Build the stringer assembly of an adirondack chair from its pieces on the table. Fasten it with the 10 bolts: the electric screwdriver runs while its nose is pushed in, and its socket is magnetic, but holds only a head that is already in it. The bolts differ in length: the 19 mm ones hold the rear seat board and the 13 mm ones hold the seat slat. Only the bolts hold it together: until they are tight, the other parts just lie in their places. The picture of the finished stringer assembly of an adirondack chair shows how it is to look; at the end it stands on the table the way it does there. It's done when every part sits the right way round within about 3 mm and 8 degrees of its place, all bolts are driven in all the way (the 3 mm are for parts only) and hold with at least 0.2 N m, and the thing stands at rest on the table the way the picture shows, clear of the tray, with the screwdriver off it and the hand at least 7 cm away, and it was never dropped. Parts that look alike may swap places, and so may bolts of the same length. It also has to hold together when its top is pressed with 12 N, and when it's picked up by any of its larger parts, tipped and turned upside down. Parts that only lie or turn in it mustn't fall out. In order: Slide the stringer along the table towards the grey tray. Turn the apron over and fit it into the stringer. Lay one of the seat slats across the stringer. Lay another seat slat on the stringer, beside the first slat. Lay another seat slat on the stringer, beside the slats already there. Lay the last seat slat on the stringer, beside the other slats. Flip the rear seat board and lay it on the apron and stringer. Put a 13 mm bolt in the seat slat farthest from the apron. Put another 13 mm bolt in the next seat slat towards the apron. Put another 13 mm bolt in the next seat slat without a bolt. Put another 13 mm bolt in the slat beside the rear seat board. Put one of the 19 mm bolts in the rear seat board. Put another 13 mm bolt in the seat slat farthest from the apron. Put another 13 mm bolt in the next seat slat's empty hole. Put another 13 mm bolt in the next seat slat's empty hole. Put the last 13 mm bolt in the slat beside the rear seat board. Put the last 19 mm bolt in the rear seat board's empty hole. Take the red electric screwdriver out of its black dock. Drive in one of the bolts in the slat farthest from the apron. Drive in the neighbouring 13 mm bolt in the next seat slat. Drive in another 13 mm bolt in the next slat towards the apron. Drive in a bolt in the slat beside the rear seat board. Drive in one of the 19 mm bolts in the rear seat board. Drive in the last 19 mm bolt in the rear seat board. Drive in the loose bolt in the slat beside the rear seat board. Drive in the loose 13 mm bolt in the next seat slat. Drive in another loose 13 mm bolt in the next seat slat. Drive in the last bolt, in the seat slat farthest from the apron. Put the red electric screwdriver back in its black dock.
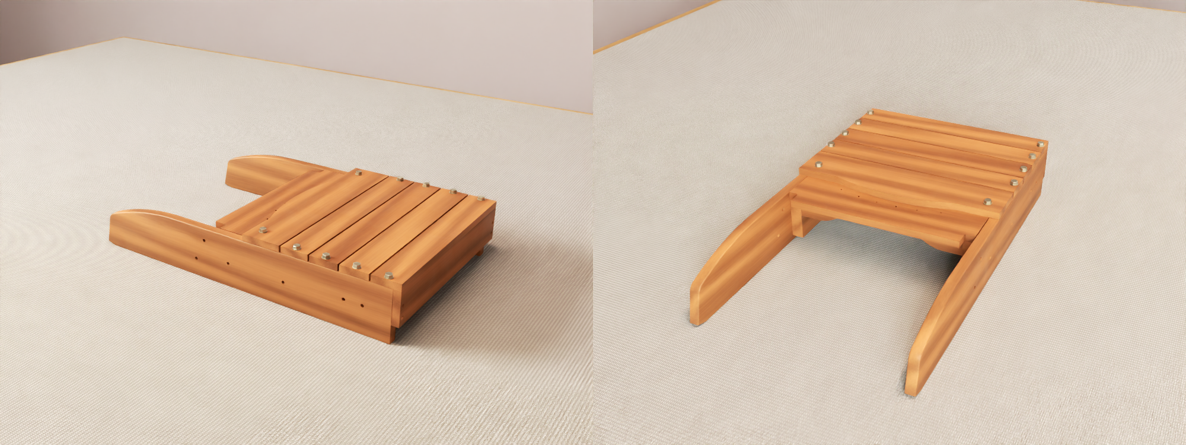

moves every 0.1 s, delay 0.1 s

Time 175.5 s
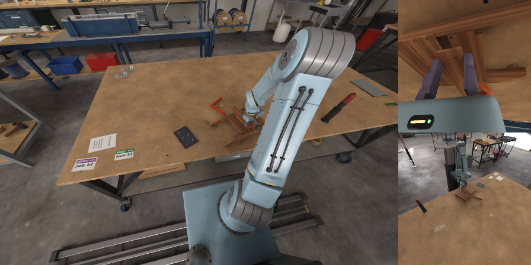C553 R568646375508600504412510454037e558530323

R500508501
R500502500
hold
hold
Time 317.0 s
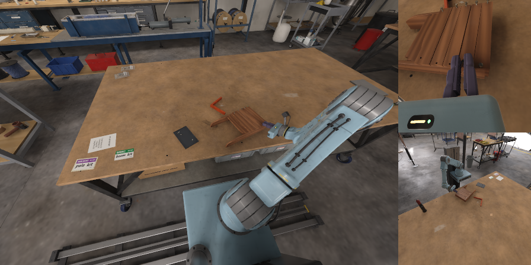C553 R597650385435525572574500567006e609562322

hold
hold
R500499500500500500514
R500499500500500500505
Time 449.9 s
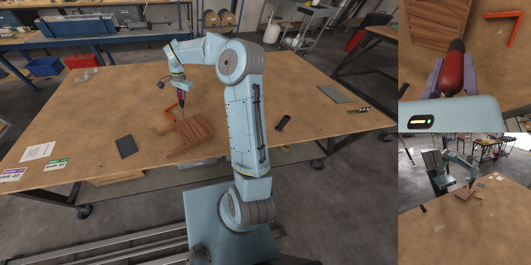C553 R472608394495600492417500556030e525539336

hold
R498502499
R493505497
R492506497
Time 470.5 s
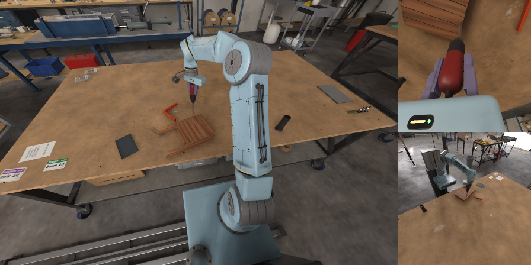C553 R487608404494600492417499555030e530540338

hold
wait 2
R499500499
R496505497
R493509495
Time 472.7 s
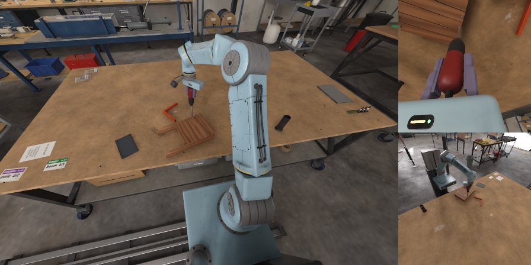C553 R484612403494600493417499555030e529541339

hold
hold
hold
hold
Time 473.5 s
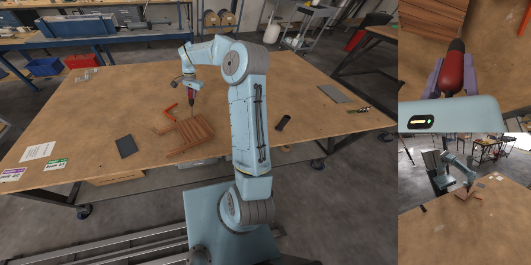C553 R484613402495600493417500555030e528541339

hold
hold
hold
hold
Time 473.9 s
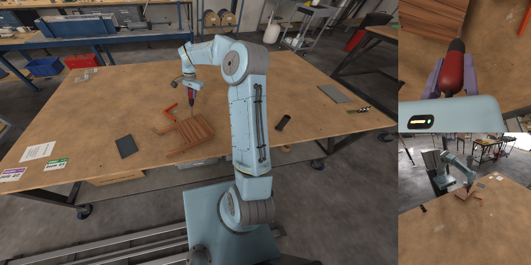C553 R484613403494600493417500555030e528541339

hold
hold
R499504500
hold
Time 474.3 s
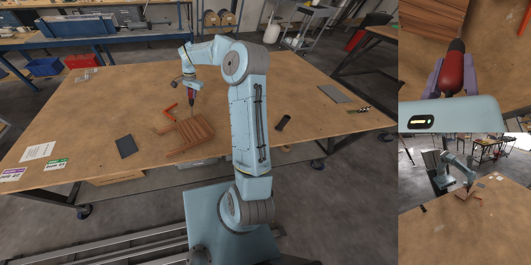C553 R484613403494600492417500555030e528541339

R499504500500500500500
hold
hold
R500504500
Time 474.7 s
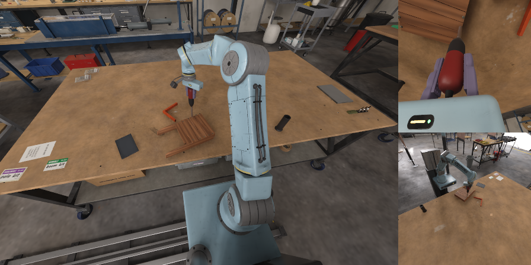C553 R484613403495600493417500555030e528541339

hold
hold
hold
R500504500
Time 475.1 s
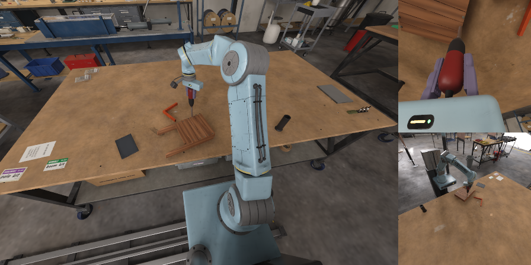C553 R484613402495600493417500555030e528541339

hold
R500505500
hold
hold
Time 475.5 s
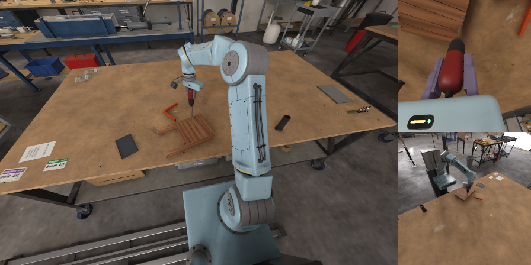C552 R484614402495600493417500555030e528541340

R500504500
R500505500
hold
hold
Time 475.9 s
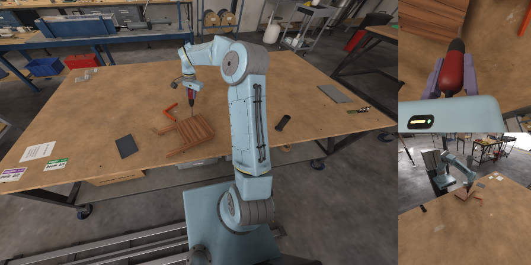C552 R484614402495600493417500555030e528541340

R501505500
hold
R500504500
hold
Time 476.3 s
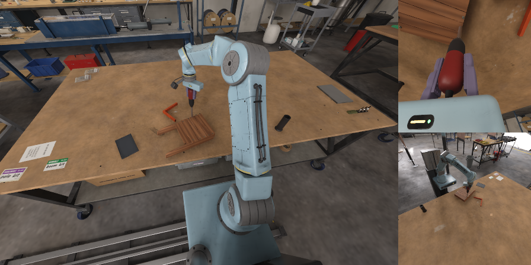C552 R484614402494600493417499555030e528541340

hold
hold
hold
hold
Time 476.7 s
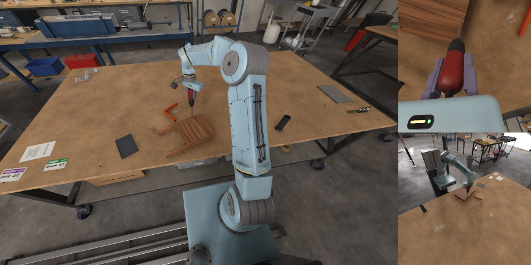C553 R484614402495600493417500555030e528541340

hold
hold
hold
hold
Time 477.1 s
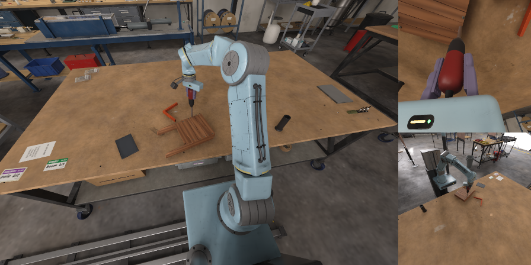C553 R484614402495600493417500555030e528541340

hold
hold
R500504500
hold
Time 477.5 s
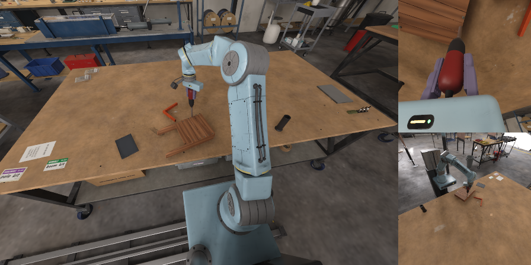C553 R484614402495600493417500555030e528541340

hold
hold
hold
hold
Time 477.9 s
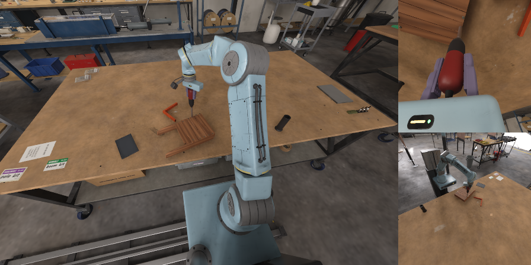C552 R484614402495600493417500555030e528541340

hold
hold
hold
hold
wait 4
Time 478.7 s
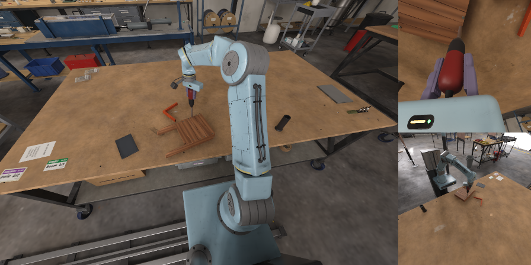C553 R484614402495600493417500555030e528541340

hold
hold
hold
hold
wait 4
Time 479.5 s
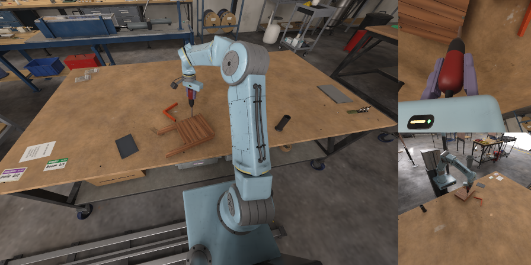C553 R484614402495600493417500555030e528541340

hold
hold
hold
hold
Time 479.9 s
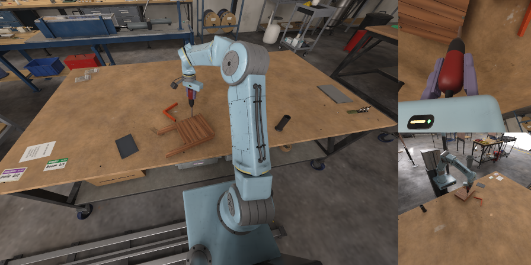C553 R484614402495600493417500555030e528541340

hold
hold
hold
hold
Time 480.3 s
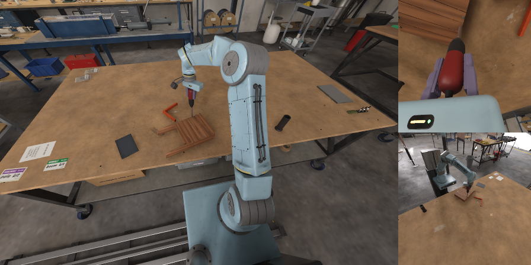C553 R484614402495600493417500555030e528541340

hold
hold
hold
hold
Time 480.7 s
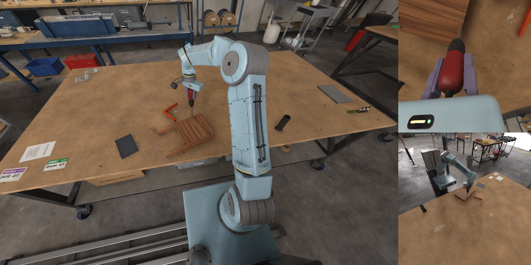C553 R484614402495600493417500555030e528541340

hold
hold
hold
hold
hold
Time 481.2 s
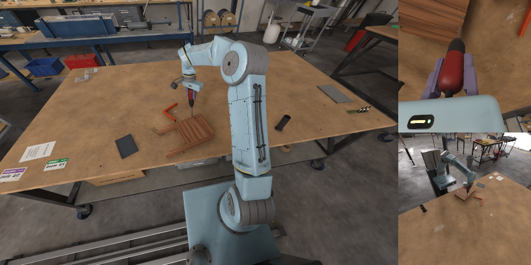C553 R484614402495600493417500555030e528541340

hold
R500502500
R500500500
R503498499501500502500
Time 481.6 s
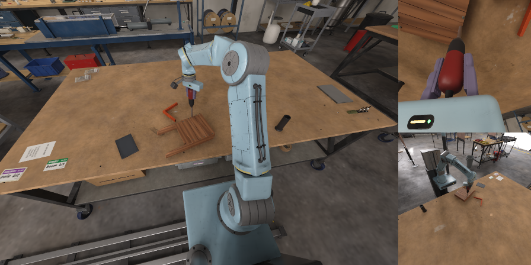C553 R484614402495600493417500555030e528541340

R507498496503500505500
R511499492505500508500
R515499490507500510500
R517501489508500511500
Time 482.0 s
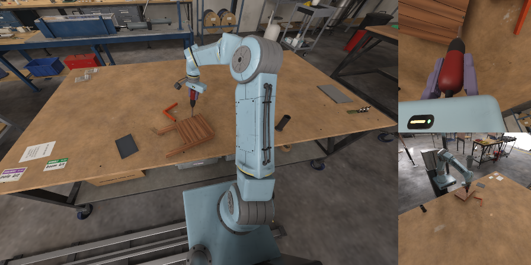C553 R488613400485599499417488555030e533537336

R518502489507500511500
R517502490507500510500
R516502490507500509500
R512501492505500506500
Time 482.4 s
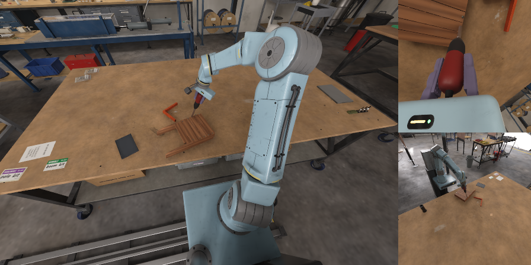C553 R494614396469595509421469553030e546531327

R508498495502500503500
R502491499501500501500
R500484501e503497495
R498480507496500495500
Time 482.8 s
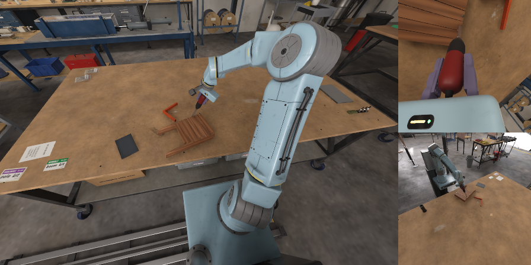C553 R498612394463592514424461551030e550529323

R495479517491500488500
R491484523489500483500
R491491525488500481500
R491497525488500482500
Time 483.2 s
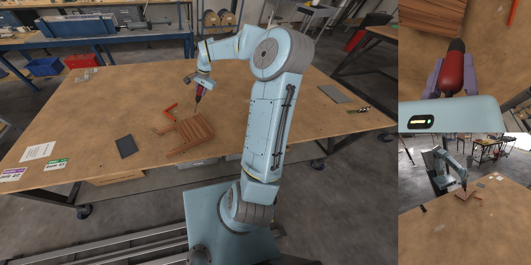C553 R495605401481598502418483555030e543531328

R493506517492500488500e470522525
R497513506
R500510499
R501504500
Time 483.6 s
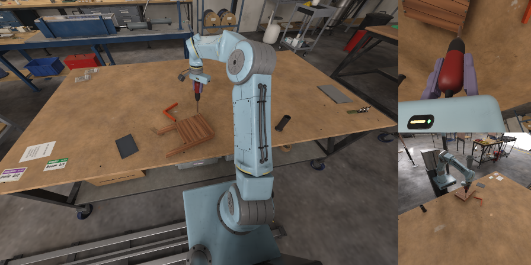C553 R493608407494600493417499555030e532540339

hold
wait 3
R499500499
R495503499
R490507499
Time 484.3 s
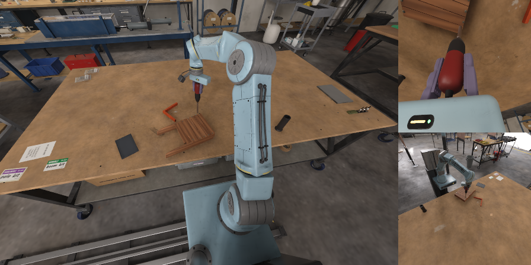C553 R493608406494600493417499555030e532540339

R491508500
R496506500
R500503499
R500502499
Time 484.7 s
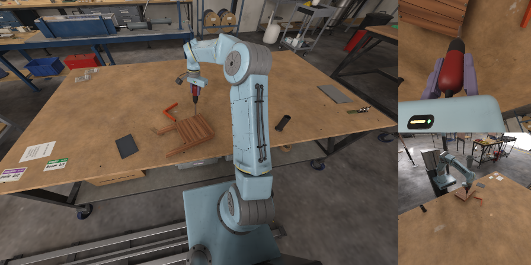C553 R490612406494600493417500555030e530542340

R500501499
R501502499
hold
R501503500
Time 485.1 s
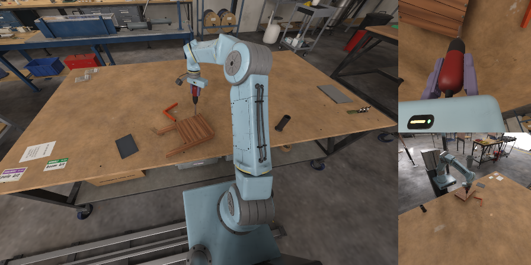C553 R490612406494600493417499555030e531541340

R500503500
R500504499
R500504499
hold
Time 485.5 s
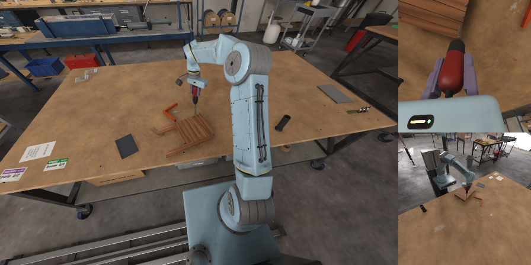C553 R490612406494600493417499555030e530541340

R500504500
hold
R501504500
R501504500
hold
R499503500
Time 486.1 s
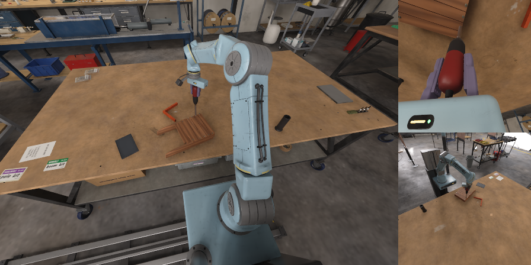C553 R490613406494600493417499556030e530542340

hold
hold
R500503500
hold
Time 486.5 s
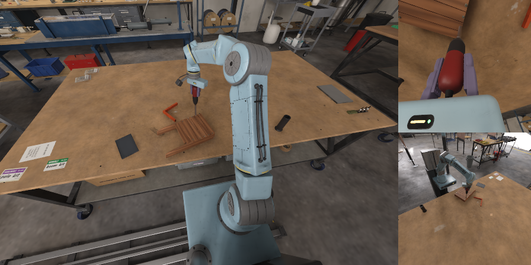C553 R490613406495600493417500556030e530542340

R500504500
hold
hold
hold
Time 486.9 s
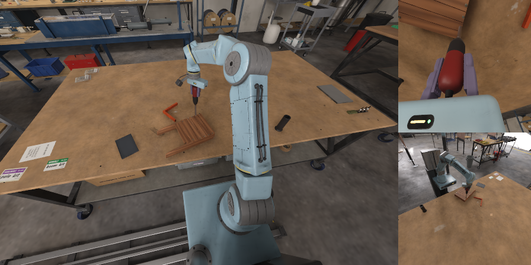C553 R490613406495600493417500555030e530542341

hold
hold
hold
hold
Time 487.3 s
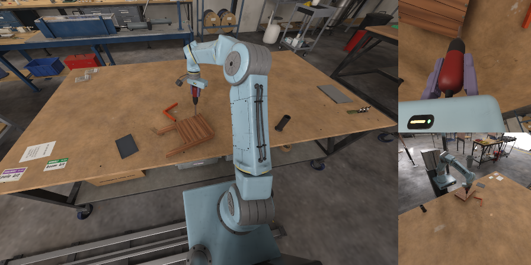C553 R490613406495600493417500555030e530542341

hold
hold
R500504500
hold
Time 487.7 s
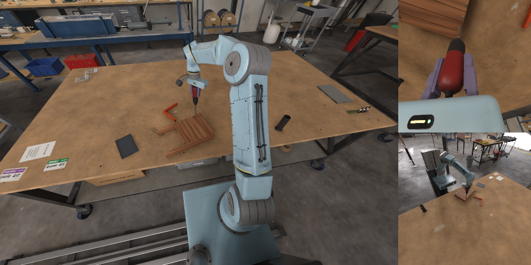C553 R490613406495600493417500555030e530542341

hold
hold
R500504500
hold
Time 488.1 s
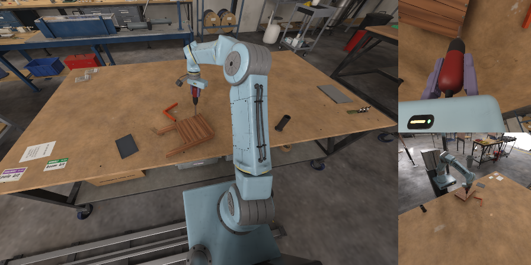C553 R490613406495600493417500555030e530542341

hold
hold
hold
hold
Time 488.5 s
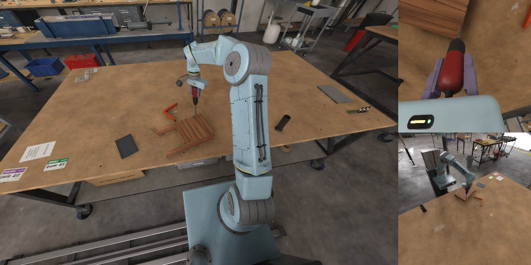C553 R490614406495600493417500555030e530542341

hold
hold
R500504500
hold
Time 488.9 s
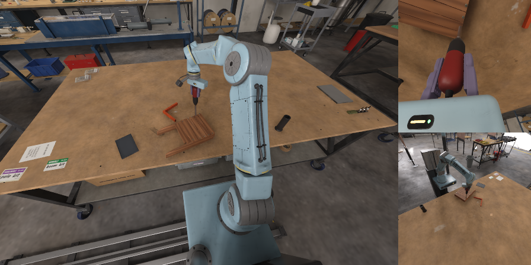C553 R490614406495600493417500555030e530542341

hold
R499504500
hold
hold
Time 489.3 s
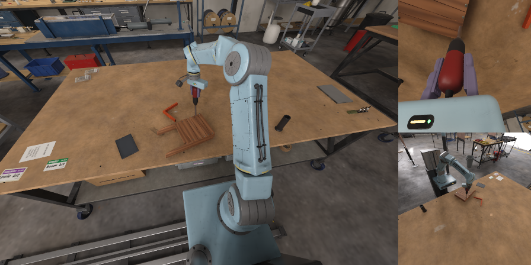C552 R490614406495600493417500555030e530542341

R500503500
hold
R500504500
hold
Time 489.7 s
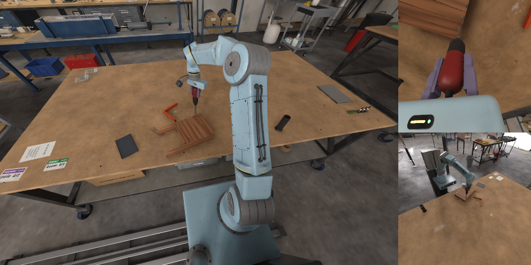C553 R490614406495600493417500555030e530542341

hold
hold
hold
hold
